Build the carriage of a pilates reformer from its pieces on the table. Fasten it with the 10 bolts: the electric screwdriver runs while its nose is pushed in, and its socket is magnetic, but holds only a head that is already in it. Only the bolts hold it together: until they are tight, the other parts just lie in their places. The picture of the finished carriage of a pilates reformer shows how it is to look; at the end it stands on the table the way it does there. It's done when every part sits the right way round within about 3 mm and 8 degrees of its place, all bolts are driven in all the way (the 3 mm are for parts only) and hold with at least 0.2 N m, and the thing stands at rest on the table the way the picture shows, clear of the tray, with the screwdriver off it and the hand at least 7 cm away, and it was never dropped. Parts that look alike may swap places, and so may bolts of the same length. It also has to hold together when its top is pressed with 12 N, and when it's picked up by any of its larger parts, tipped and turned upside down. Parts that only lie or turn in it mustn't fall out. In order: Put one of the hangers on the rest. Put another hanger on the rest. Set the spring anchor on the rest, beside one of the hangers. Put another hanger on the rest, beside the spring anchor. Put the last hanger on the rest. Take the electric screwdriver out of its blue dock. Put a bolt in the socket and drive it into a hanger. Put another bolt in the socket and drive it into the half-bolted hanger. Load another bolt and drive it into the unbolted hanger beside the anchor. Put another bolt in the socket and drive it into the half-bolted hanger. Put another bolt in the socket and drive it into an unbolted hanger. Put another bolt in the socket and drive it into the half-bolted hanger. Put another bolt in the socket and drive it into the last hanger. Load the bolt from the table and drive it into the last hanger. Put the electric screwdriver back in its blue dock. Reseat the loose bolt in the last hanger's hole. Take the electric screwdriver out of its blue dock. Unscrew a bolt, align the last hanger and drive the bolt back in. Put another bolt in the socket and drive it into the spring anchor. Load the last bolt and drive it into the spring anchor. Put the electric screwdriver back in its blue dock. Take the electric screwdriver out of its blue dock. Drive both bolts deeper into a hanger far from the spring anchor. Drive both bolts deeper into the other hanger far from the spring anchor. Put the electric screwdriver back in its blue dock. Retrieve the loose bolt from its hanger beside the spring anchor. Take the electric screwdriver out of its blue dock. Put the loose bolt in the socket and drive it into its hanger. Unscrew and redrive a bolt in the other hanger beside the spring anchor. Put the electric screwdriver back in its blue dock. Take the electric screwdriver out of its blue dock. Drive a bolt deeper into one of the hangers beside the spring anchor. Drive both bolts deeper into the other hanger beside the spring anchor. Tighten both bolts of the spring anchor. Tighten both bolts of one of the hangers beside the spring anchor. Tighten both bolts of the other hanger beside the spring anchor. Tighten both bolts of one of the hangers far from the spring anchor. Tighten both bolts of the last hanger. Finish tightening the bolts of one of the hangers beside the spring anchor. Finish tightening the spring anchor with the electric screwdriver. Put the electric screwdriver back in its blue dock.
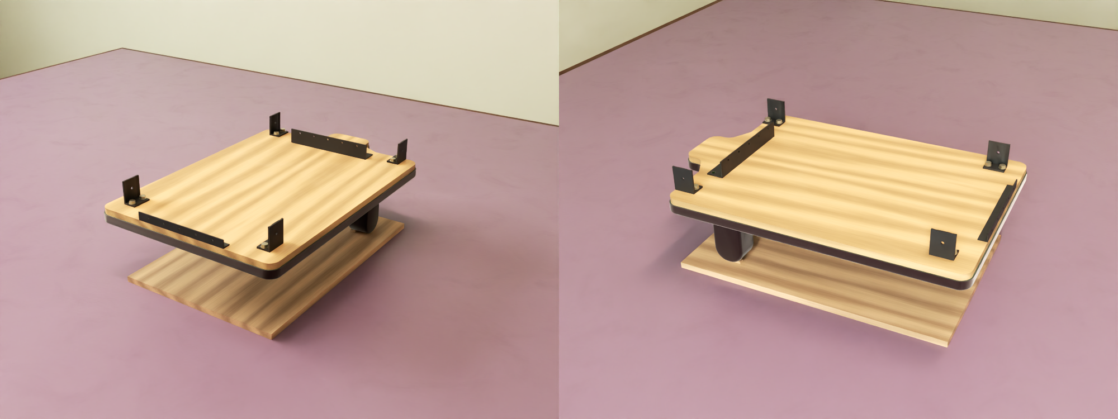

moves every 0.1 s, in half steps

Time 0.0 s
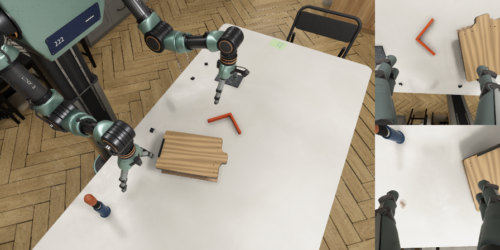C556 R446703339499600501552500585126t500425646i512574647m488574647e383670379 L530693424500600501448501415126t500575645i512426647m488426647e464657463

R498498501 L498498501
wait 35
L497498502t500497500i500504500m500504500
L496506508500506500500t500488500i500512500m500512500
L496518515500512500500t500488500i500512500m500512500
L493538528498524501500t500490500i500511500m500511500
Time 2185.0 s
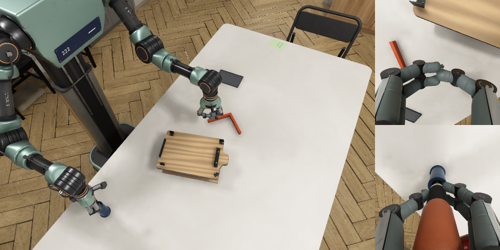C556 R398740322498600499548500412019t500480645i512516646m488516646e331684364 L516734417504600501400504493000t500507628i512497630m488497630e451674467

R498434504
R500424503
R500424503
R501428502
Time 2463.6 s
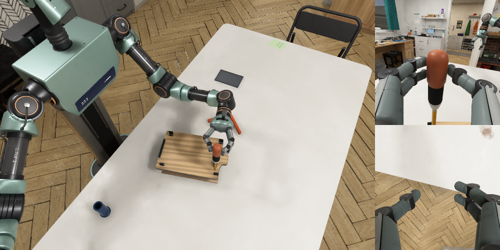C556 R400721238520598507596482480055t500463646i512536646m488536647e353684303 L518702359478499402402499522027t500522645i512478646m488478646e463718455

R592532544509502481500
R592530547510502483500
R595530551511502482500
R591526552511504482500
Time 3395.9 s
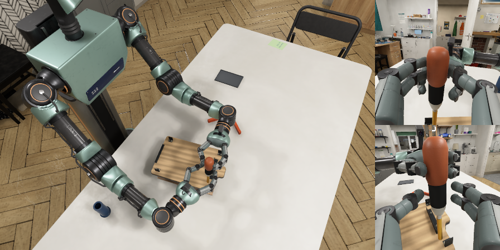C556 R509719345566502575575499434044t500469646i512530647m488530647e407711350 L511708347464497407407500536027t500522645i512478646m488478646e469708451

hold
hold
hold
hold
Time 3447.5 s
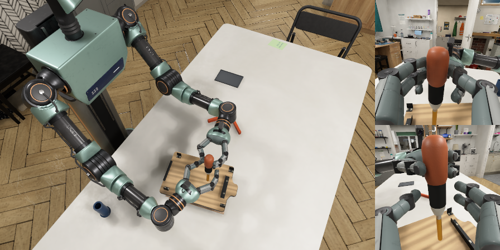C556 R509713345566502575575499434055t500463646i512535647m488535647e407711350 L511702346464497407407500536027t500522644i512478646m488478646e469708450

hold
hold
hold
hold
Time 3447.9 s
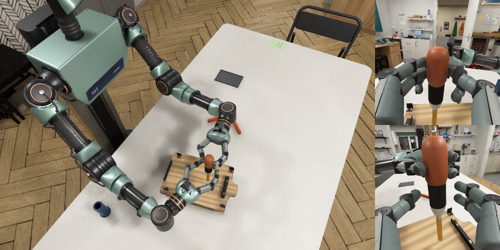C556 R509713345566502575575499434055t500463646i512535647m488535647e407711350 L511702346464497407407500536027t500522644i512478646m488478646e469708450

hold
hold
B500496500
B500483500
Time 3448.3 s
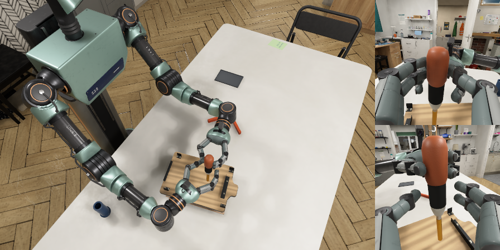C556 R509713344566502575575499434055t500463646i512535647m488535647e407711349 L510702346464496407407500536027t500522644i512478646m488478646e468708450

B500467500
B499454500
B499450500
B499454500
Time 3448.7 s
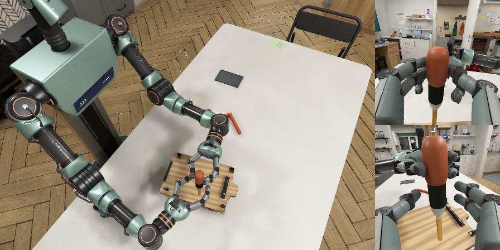C556 R499713327566502575575499434055t500463646i512535647m488535647e398711335 L500702329464497407407500536027t500522644i512478646m488478646e460708436

B500466500
hold
hold
hold
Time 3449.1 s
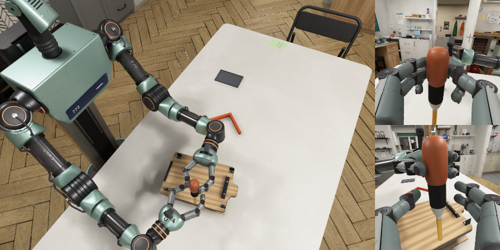C556 R496713323566502575575499434055t500463646i512535647m488535647e394711328 L498702325464496407407500536027t500522644i512478646m488478646e456708429

hold
hold
hold
hold
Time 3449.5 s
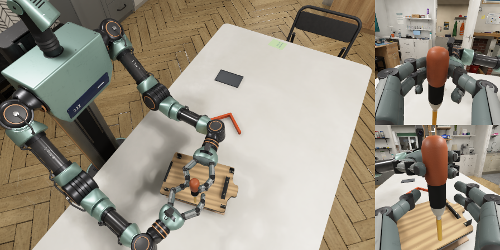C556 R496713323566502575575499434055t500463646i512535647m488535647e394711328 L497702325464497407407500536027t500522644i512478646m488478646e456708429

hold
hold
hold
hold
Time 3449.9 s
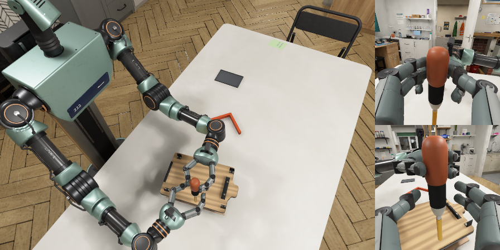C556 R496713323566502575575499434055t500463646i512535647m488535647e394711328 L498702325464496407407500536027t500522644i512478646m488478646e456708429

hold
hold
hold
hold
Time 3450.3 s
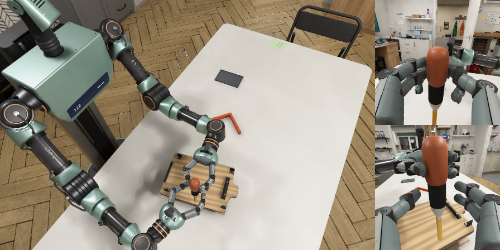C556 R496713323566502575575499434055t500463646i512535647m488535647e394711328 L498702325464497407407500536027t500522644i512478646m488478646e456708429

hold
hold
hold
hold
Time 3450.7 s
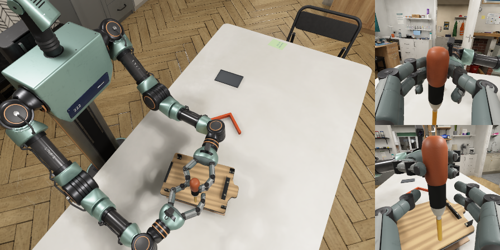C556 R496713323566502575575499434055t500463646i512535647m488535647e394711328 L498702325464497407407500536027t500522644i512478646m488478646e456708429

hold
hold
hold
hold
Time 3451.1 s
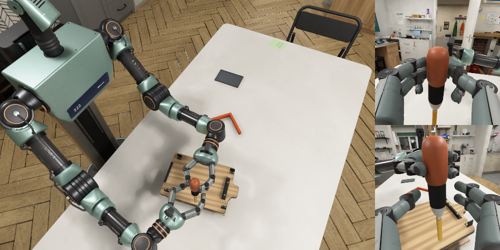C556 R496713323566502575575499434055t500463646i512535647m488535647e394711328 L498702325464497407407500536027t500522644i512478646m488478646e456708429

hold
hold
hold
hold
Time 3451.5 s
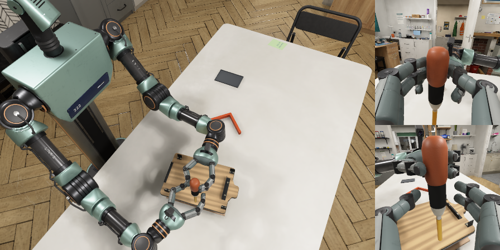C556 R496713323566502575575499434055t500463646i512535647m488535647e394711328 L498702325464497407407500536027t500522644i512478646m488478646e456708429

hold
hold
hold
hold
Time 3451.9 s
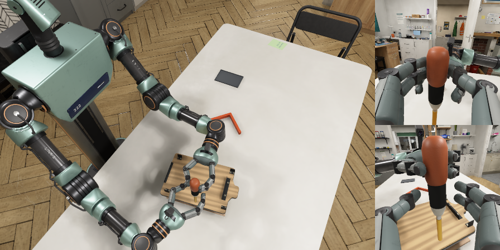C556 R496713323566502575575499434055t500463646i512535647m488535647e394711328 L498702325464497407407500536027t500522644i512478646m488478646e456708429

hold
hold
hold
hold
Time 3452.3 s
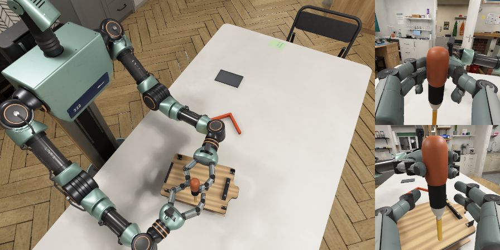C556 R496713323566502575575499434055t500463646i512535647m488535647e394711328 L498702325464497407407500536027t500522644i512478646m488478646e456708429

hold
hold
hold
hold
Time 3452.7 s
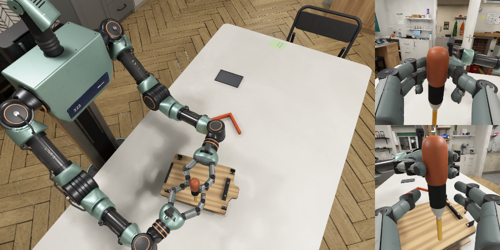C556 R496713323566502575575499434055t500463646i512535647m488535647e394711328 L498702325464497407407500536027t500522644i512478646m488478646e456708429

hold
hold
hold
hold
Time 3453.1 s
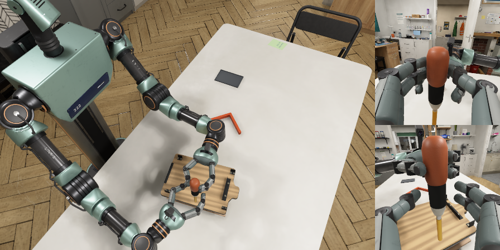C556 R496713323566502575575499434055t500463646i512535647m488535647e394711328 L498702325464497407407500536027t500522644i512478646m488478646e456708429

hold
hold
hold
hold
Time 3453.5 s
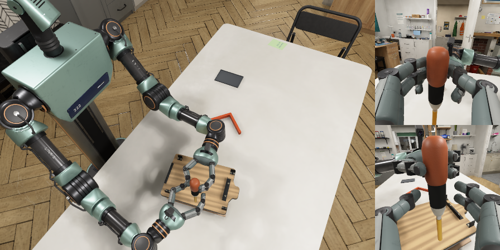C556 R496713323566502575575499434055t500463646i512535647m488535647e394711328 L498702325464497407407500536027t500522644i512478646m488478646e456708429

hold
hold
hold
hold
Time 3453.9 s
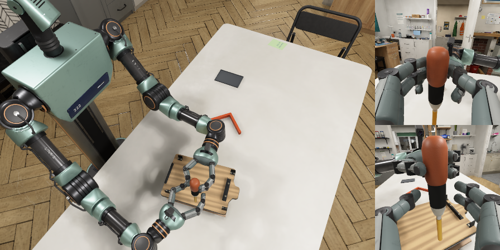C556 R496713323566502575575499434055t500463646i512535647m488535647e394711328 L498702325464497407407500536027t500522644i512478646m488478646e456708429

hold
hold
hold
hold
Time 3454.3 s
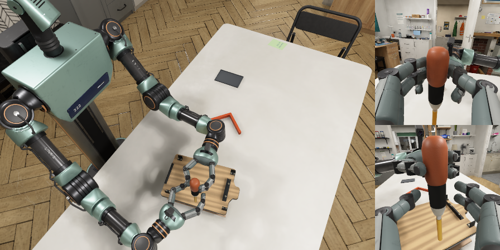C556 R496713323566502575575499434055t500463646i512535647m488535647e394711328 L498702325464497407407500536027t500522644i512478646m488478646e456708429

hold
hold
R501496504t500502500i500498500m500498500 L501496504
R509496506500502500500t500508499i500494499m500494499 L508496507500498500500
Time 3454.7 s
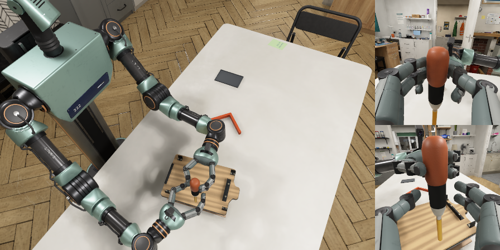C556 R497713323566502575575499434054t500464646i512535647m488535647e394711328 L498702325464497407407500536027t500522644i512478646m488478646e456708429

R524496512500506500500t500514497i500490498m500490498 L521496512500494500500
R539496519500510500500t500501500i500499500m500499500 L537496517500490500500
R549496523502514499500t500496501 L552496524502488499500
R555498527502518499500 L559498526502488499500
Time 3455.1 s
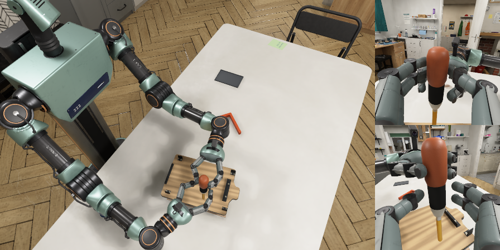C556 R505713326572501570570500428046t500468645i512531647m488531646e398710331 L507702328471498404404500529027t500522644i512478646m488478646e459707431

R557500527502522499500 L559498526502488499500
R559500529500526500500i500501500m500501500 L558498524503488500500
R559500529500526500500t500499500 L556496526503486500500
R557498527500524497500 L556496526500486500500
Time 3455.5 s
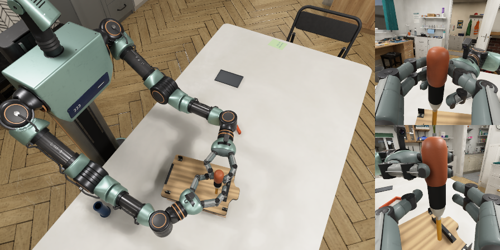C556 R518713331582501557557500418049t500466646i512533647m488533647e401712338 L520703333479499402402499521027t500522644i512478646m488478646e465704434

R556498526500522497500 L553496525500486500500
R551498525500518500500 L552498524502488499500
R540502520500514500500 L541506519502490499500
R523512515500510500500 L524512512502494499500
